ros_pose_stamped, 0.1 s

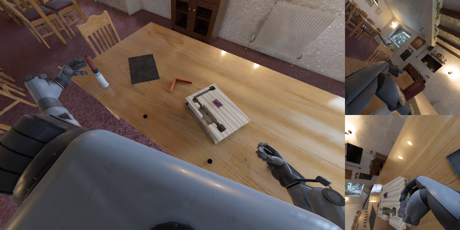R 359 -286 120, 35 94 1, 77 -29 -57, 0, tips 18 39 107, 24 50 109, 6 43 72, -13 41 64. L 454 707 176, 76 -64 -8, -65 -76 -2, 96, tips 17 13 122, 29 -106 123, 6 -107 124, -18 -107 121. Base. Head 21 62. Camera 110 23 647, 44 17 -88, 36 -93 0
right_pose: {position: {x: 0.3587, y: -0.2864, z: 0.1205}, orientation: {x: -0.673, y: -0.211, z: -0.438, w: 0.558}}
right_gripper: {position: 0.0000}
right_thumb: {thumb_x: 0.0176, thumb_y: 0.0392, thumb_z: 0.1074}
right_index: {index_x: 0.0242, index_y: 0.0500, index_z: 0.1087}
right_middle: {middle_x: 0.0056, middle_y: 0.0435, middle_z: 0.0724}
right_ring: {ring_x: -0.0132, ring_y: 0.0406, ring_z: 0.0642}
left_pose: {position: {x: 0.4543, y: 0.7073, z: 0.1759}, orientation: {x: 0.686, y: -0.259, z: 0.641, w: 0.226}}
left_gripper: {position: 0.0960}
left_thumb: {thumb_x: 0.0172, thumb_y: 0.0125, thumb_z: 0.1220}
left_index: {index_x: 0.0291, index_y: -0.1060, index_z: 0.1235}
left_middle: {middle_x: 0.0056, middle_y: -0.1073, middle_z: 0.1245}
left_ring: {ring_x: -0.0180, ring_y: -0.1068, ring_z: 0.1213}
base: {forward: 0.0000, left: 0.0000, turn_left: 0.000}
head: {pan: 0.366, tilt: 1.086}

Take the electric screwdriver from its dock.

right_thumb: {thumb_x: 0.0178, thumb_y: 0.0396, thumb_z: 0.1072}
right_index: {index_x: 0.0242, index_y: 0.0496, index_z: 0.1084}
right_middle: {middle_x: 0.0056, middle_y: 0.0435, middle_z: 0.0718}
right_ring: {ring_x: -0.0132, ring_y: 0.0406, ring_z: 0.0643}
left_pose: {position: {x: 0.4573, y: 0.7053, z: 0.1758}, orientation: {x: 0.686, y: -0.259, z: 0.641, w: 0.226}}
left_thumb: {thumb_x: 0.0172, thumb_y: 0.0128, thumb_z: 0.1220}
left_index: {index_x: 0.0293, index_y: -0.1057, index_z: 0.1238}
left_middle: {middle_x: 0.0056, middle_y: -0.1067, middle_z: 0.1246}
left_ring: {ring_x: -0.0184, ring_y: -0.1070, ring_z: 0.1212}
base: {forward: 0.0000, left: 0.0001, turn_left: 0.000}
